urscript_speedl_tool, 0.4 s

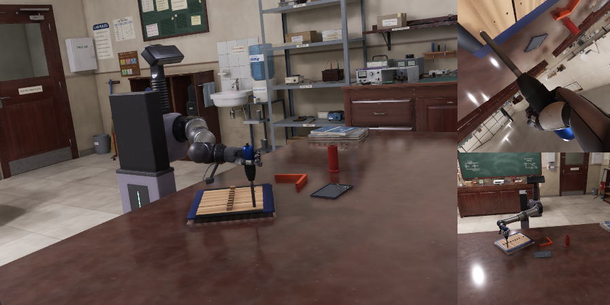R 50 346 1456, 60 11 -79, 79 7 61, 0, tips 13 44 101, 18 47 102, 4 34 102, -9 37 96. Base. Camera 526, -2 20 98, 99 11 0

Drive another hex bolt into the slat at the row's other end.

speedl(in_tool([0.004, 0.001, -0.002, 0.00, 0.00, 0.00]), a=5)
rq_move(255)
set_thumb([0.000, 0.000, 0.000])
set_index([0.000, 0.000, 0.000])
set_middle([0.000, 0.000, 0.000])
set_ring([0.000, 0.000, 0.000])
set_base([0.000, 0.000, 0.000])
